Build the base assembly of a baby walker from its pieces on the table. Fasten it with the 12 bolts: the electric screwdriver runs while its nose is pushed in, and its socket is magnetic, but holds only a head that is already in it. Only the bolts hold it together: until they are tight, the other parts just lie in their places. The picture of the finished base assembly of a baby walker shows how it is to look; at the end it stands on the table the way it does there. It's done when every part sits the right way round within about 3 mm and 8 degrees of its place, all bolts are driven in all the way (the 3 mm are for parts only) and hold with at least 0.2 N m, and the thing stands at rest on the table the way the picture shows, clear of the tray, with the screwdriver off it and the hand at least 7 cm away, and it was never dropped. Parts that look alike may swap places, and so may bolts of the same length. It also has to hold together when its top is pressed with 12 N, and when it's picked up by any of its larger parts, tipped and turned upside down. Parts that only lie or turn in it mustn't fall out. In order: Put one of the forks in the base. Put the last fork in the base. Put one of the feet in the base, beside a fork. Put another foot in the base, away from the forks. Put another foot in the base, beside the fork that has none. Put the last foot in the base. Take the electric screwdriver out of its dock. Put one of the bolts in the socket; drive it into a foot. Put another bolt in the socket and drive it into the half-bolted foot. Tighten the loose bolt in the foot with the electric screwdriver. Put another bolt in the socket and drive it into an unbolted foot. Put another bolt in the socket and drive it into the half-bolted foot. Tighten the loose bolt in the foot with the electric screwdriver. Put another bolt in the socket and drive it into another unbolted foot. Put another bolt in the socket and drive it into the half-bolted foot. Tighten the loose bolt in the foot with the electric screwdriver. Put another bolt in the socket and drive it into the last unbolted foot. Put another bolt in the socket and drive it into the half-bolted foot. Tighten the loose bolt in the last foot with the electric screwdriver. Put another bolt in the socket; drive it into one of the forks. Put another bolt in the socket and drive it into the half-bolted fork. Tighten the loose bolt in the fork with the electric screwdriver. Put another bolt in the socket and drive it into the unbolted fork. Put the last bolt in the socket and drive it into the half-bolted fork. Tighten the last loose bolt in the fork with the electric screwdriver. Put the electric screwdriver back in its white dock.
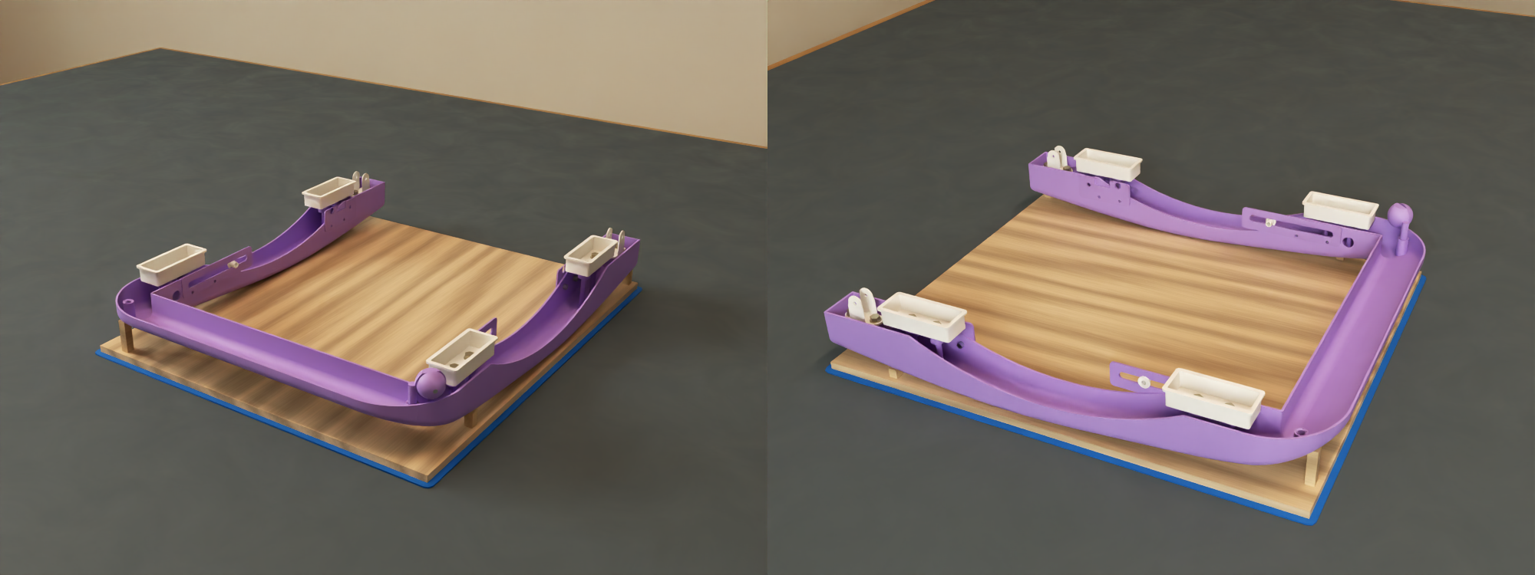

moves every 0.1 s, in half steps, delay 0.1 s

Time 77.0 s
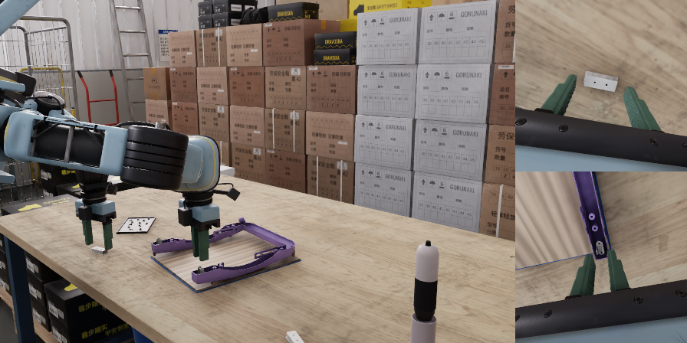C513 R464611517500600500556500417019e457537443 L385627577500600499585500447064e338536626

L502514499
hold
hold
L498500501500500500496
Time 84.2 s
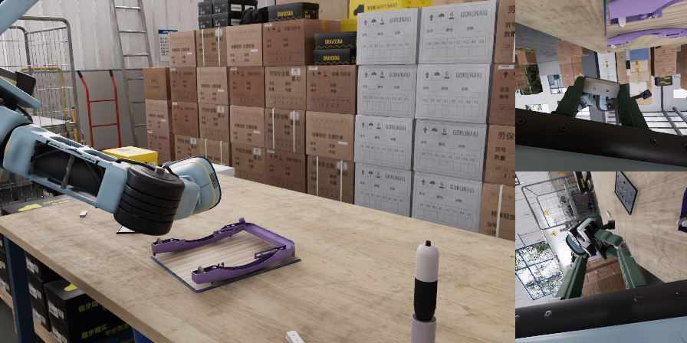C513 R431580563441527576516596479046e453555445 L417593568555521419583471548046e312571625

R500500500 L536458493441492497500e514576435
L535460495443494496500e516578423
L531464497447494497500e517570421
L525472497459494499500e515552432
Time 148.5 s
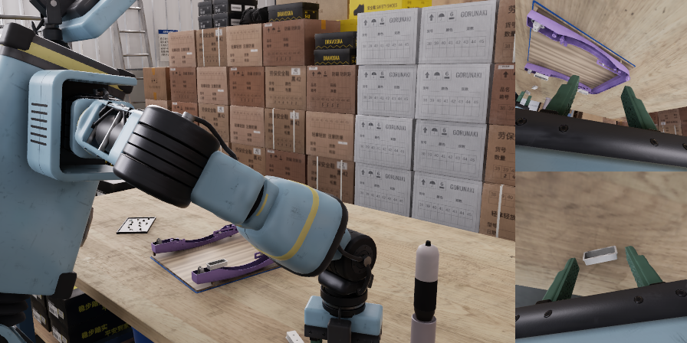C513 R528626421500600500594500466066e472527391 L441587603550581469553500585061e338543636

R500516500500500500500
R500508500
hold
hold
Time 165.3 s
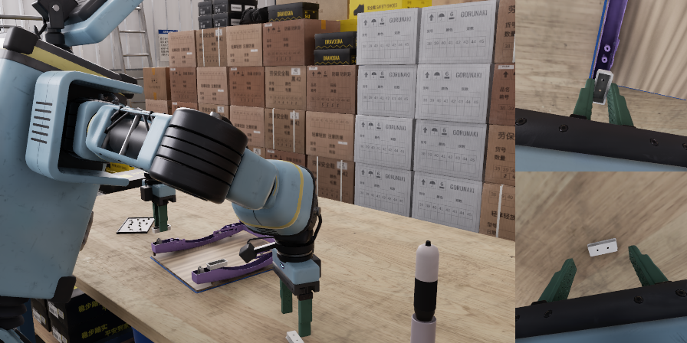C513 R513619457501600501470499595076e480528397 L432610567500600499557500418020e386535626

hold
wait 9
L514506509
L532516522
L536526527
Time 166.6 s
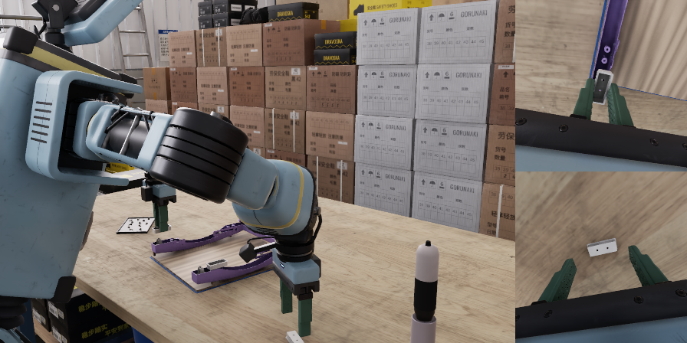C513 R513619457500600501470500595076e480528397 L434611568500600499557500418020e387536625

L530532523
L518528514
L508520505
L502512499
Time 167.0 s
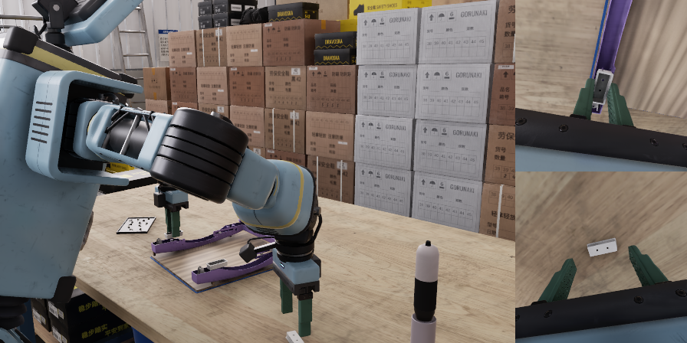C513 R513619457500600501470500595076e480528397 L439617572500600499557500418020e387539624

L500508500
hold
hold
hold
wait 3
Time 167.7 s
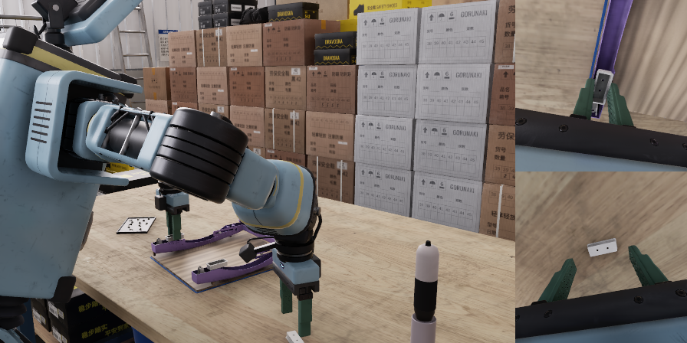C513 R513619457500600501470499595076e480528397 L439618572500600499557500418020e388540624

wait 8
L498504501500502500514
L498504501500502500512
hold
L501500502
L501496502
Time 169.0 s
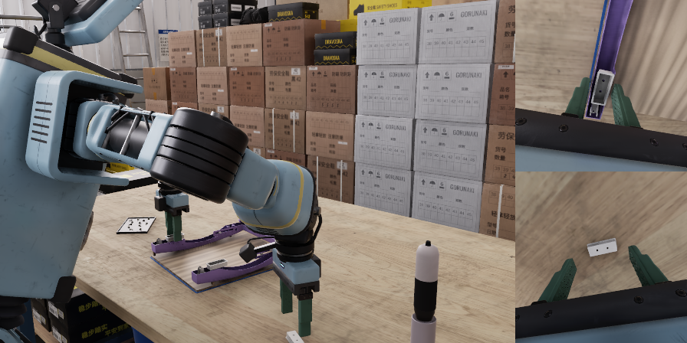C513 R513619457500600501470500595076e480528397 L439619572500600499556499417032e387540624

L500482500
L500466500
L498464501
L497470499
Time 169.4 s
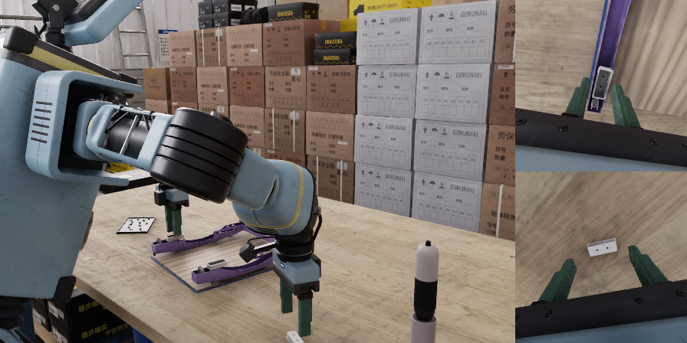C513 R513619457500600501470499595076e480528397 L439613572500600499556499417032e387537625

L498482501
hold
hold
hold
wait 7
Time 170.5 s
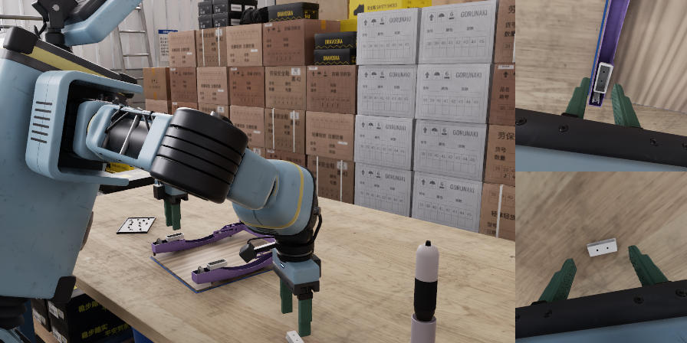C513 R513619457500600501470500595076e480528397 L439611572500600499556500417032e386536625

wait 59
R500502500500500500496
R501516502
R501532502500500500496
R501536502500500500496
R501530502
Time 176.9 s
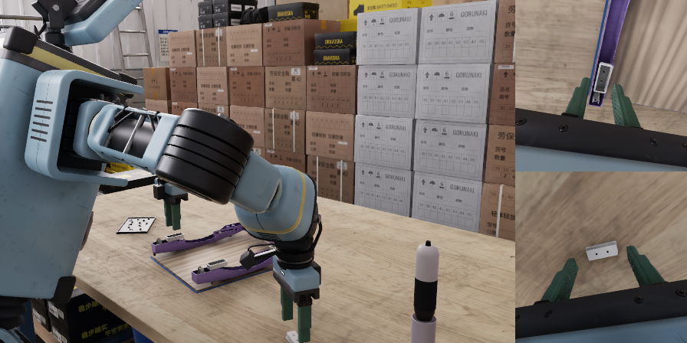C513 R513624457500600501470499595068e482529399 L439611572500600499556500417032e386536625

R500526500500500500496
R501522502
R501514502
hold
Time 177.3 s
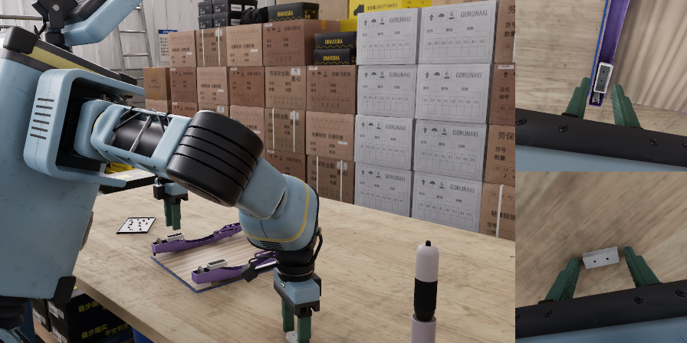C513 R513629457500600501470499595064e484530401 L439611572500600499556500417032e386536625

hold
R500500500500500500496
hold
R500500500500500500496
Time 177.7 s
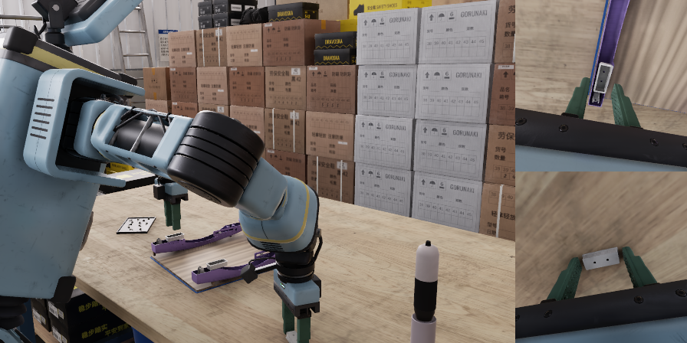C513 R513629457500600501470499595060e484530401 L439611572500600499556500417032e386536625

hold
R500500500500500500496
hold
R500500500500500500496
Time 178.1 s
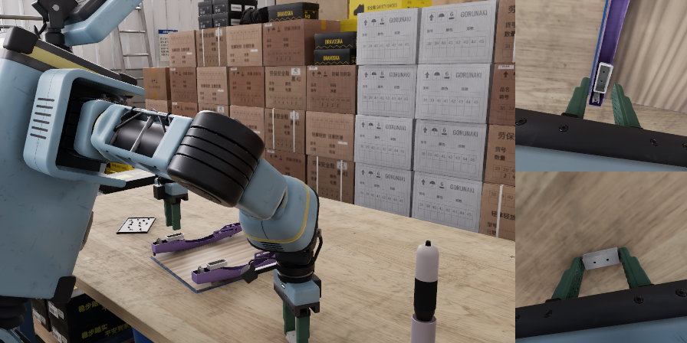C513 R513629457500600501470499595052e484530401 L439611572500600499556500417032e386536625

hold
R500500500500500500496
hold
hold
hold
R500500500500500500496
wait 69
L500500500500498500514
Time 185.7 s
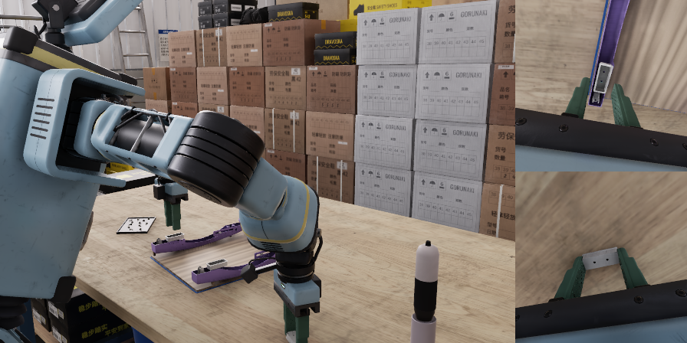C513 R513629457500600501470499595047e484530401 L439611572500600499556500417032e386536625

R497480503 L501496502496488500500
R494454511501502504500 L501488508489474500500
R481446539509510512500 L501482515483460500500e469498518
R464456574519518521500 L502478516477450502500
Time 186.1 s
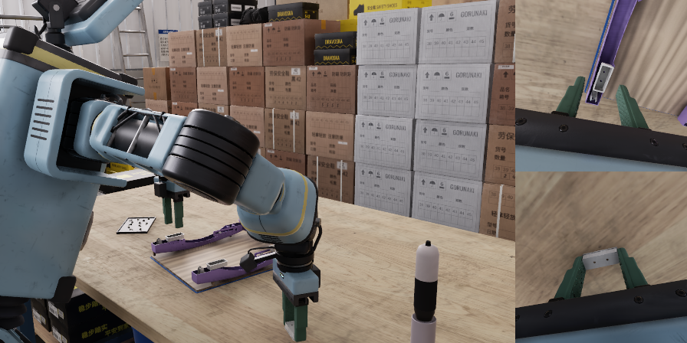C513 R511621461497600504473496596047e483529399 L439609574501600492570494429046e382536628

R455466594525524525500 L505472518475446501500
R451470600525524527500 L505472519475444501500
R449468601525524527500 L505472519473444502500
R452466604525526527500 L503474520474446504500e450502519
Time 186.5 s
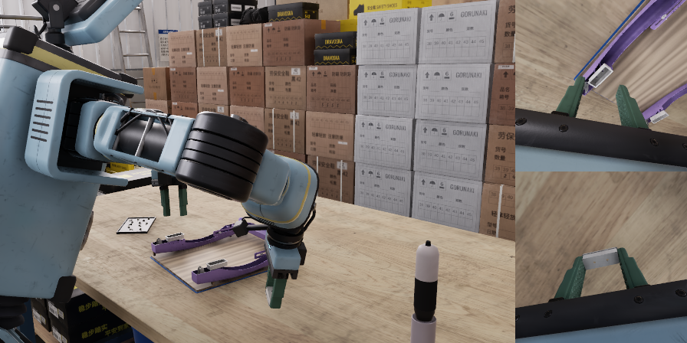C513 R500614482480595523494475597047e487531403 L440603578507596474593484466046e372537632

R454466603526526529500 L502472521472446506500
R458466602526526529500 L503470520472446506500
R459464599525524527500 L503472520471448509500
R457462596525524527500 L503470518468450512500
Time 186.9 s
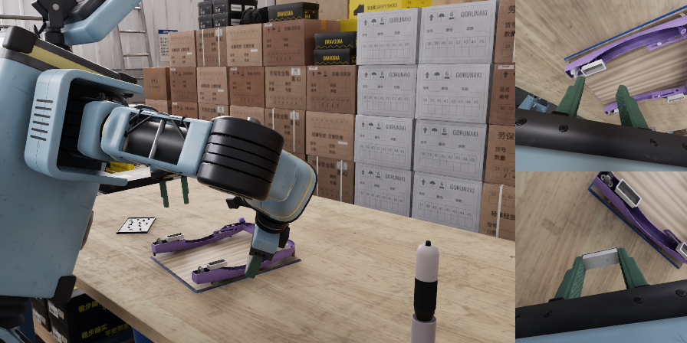C513 R490606504467583545519459589047e493533410 L441596582516590459599486509046e362538635

R457462594525524527500 L503470518468450517500e467500508
R457466596524524529500e527510537 L503472518468452517500
R458466597525520531500 L503472520467454519500
R459466599523518532500 L504472522465454520500
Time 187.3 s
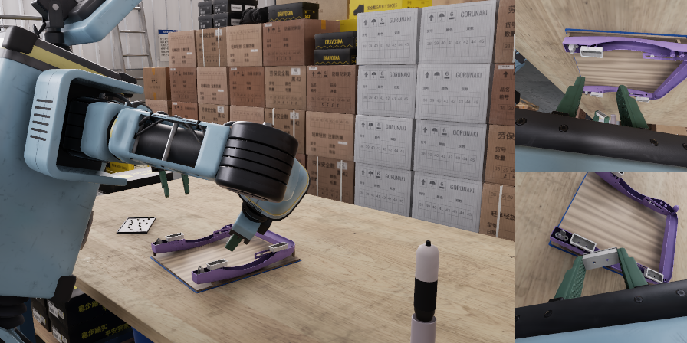C513 R481598525460565564543452576047e499535418 L441590586523580445589505545046e354538636

R458466597519516533500e534522560 L502474521464456522500
R457460596520514535500 L503470520464458522500
R457458596521510537500 L503468520462460525500
R457458596519508540500 L506468521461462528500e485498501
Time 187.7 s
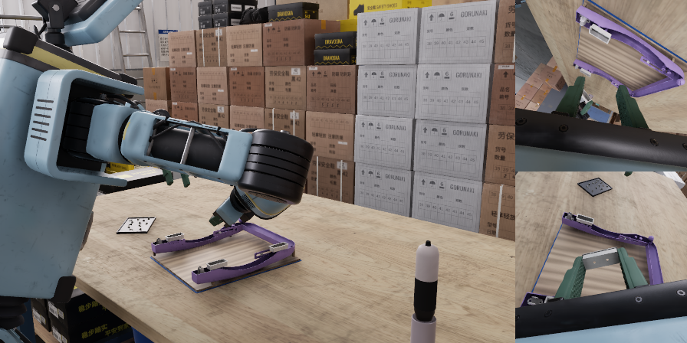C513 R471590546452543576563456564047e505542432 L442583591530568433567535565046e349540637

R456458596519506540500 L504472522460464530500
R456458598519506540500e497588570 L505470524460466530500
R457460596519506540500e482606569 L502470523459468533500
R460462592519508540500e466614569 L502468523459470533500
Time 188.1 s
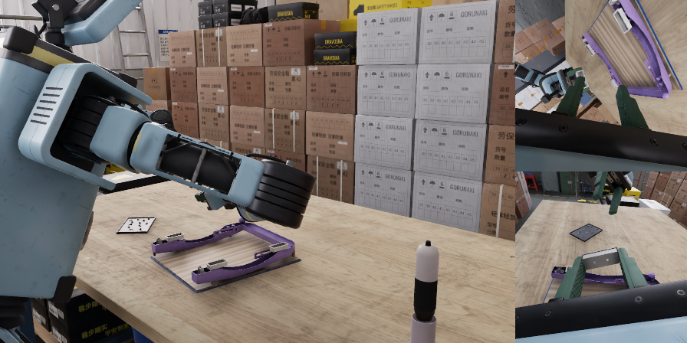C513 R461581567446517582577470557047e505559447 L443577596535553423537568563046e347541637

R462464592519508540500 L504466522457472534500
R462464592519506540500e440610579 L504466522457474534500
R462462590519506538500 L504468522459474533500e490530495
R462460585516506537500e423590583 L502470521461476532500e486548492
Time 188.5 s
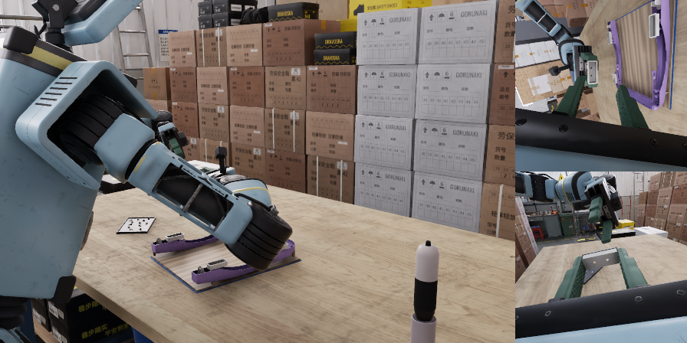C513 R452573587449490585586488550047e493582464 L444569601541536416506590542046e345543637

R470466572514506531500 L500476517465480526500e488542492
R480476553511504524500 L501482513475484518500e491528493
R490488530507504512500 L503492507485490512500
R497498510502502506500
